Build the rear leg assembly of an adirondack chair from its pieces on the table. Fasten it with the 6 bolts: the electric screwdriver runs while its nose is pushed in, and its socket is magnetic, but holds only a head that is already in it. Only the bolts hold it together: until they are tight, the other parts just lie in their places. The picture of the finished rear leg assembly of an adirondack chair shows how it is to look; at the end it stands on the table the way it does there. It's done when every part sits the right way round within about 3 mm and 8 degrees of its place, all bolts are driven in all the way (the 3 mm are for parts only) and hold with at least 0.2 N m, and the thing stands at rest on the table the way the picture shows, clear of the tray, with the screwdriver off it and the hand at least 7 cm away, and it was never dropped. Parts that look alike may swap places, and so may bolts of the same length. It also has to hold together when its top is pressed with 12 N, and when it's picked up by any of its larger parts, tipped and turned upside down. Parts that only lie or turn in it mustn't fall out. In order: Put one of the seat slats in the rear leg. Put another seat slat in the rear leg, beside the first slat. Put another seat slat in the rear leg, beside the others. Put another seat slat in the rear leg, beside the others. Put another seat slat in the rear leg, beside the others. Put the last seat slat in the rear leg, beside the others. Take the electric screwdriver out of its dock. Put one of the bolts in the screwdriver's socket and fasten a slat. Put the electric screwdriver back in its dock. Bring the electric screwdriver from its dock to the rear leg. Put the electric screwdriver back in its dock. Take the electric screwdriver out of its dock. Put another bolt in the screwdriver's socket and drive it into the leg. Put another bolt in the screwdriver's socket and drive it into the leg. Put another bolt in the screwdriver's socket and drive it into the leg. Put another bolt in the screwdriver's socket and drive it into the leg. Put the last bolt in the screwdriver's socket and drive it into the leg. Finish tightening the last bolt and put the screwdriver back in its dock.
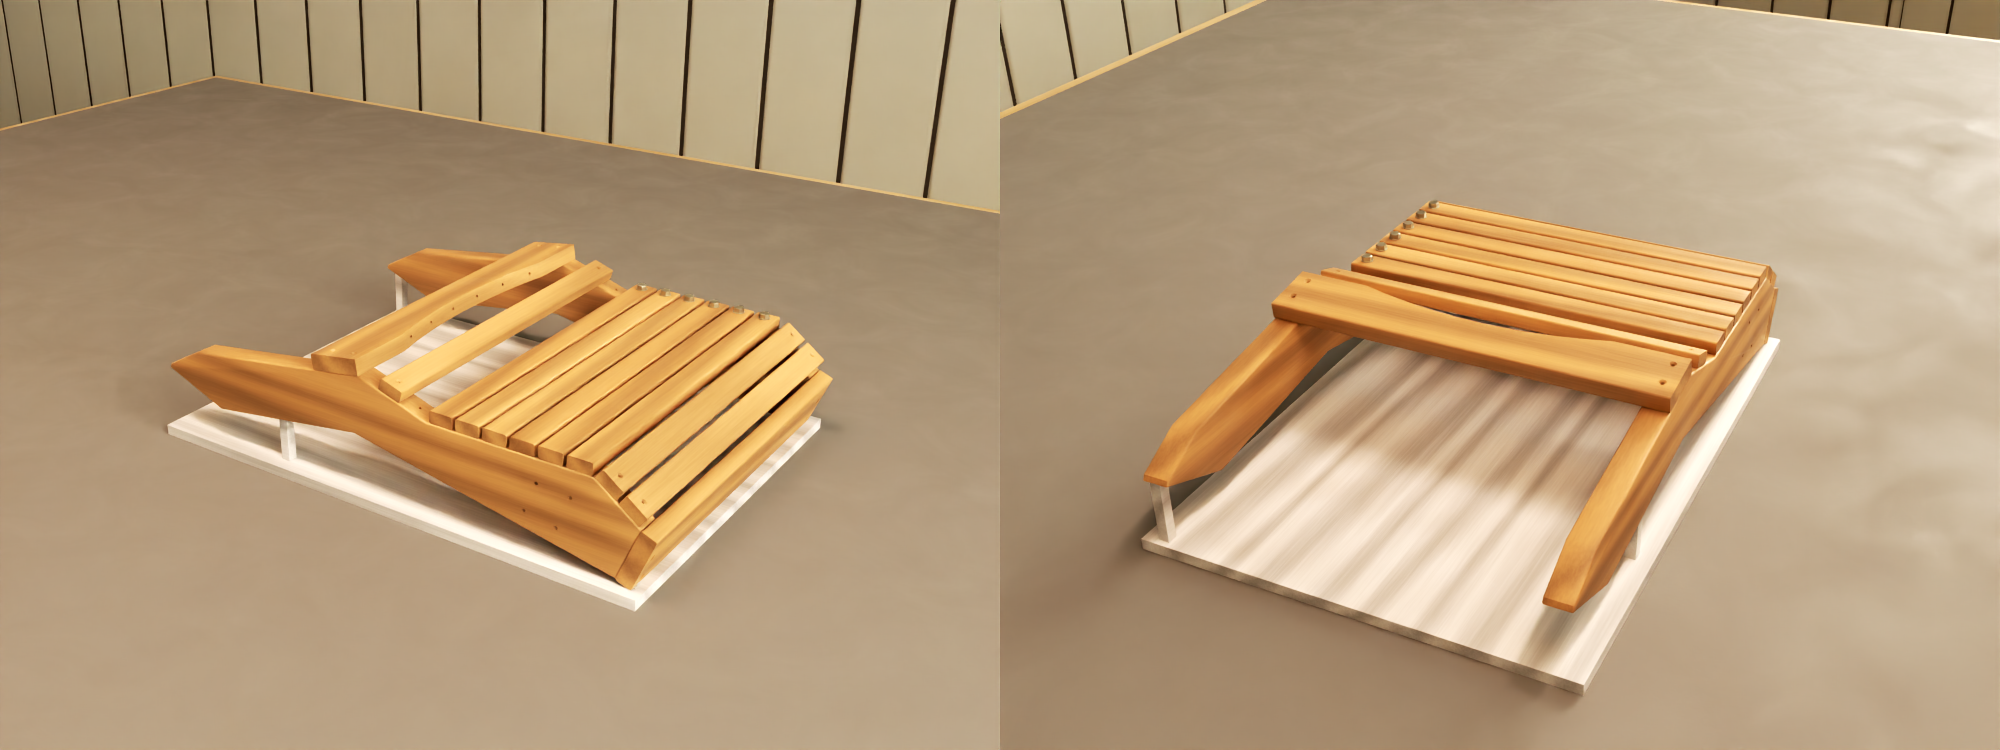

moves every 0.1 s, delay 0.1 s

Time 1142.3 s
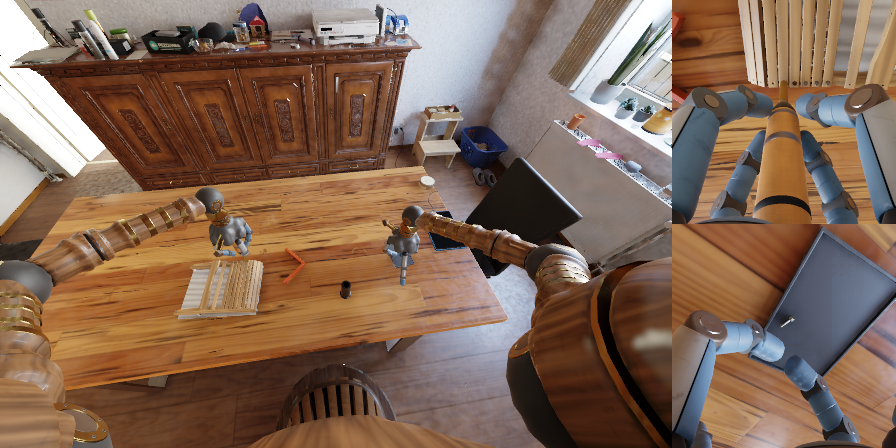C552 R572741393500600499600500496009t500486663i646500657m500514663r356500659e630626318 L403705379500600501433501426035t500528679i527500679m500474679r473500679e351605292

Lt500496500i499500499m500506499r506500499
Li500500499m500503499r506500500
Lt500498499i497500499r501500500
Lt500494497i489500496m500509496r507500496
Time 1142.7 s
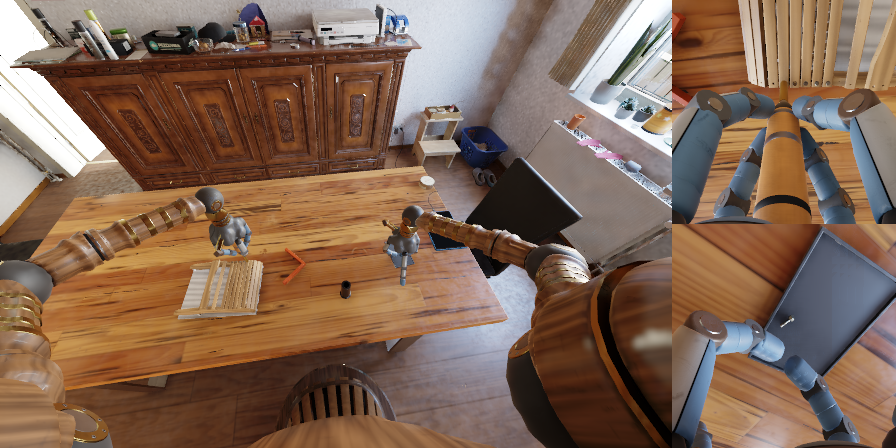C552 R572741393500600499600500496009t500486663i646500657m500514663r356500659e630626318 L403705379501600501433501426027t500525679i526500679m500478680r479500680e351605292

Lt500489495i482500492m500517492r514500492
Lt500486493i478500489m500521488r519500489
Li479500489
hold
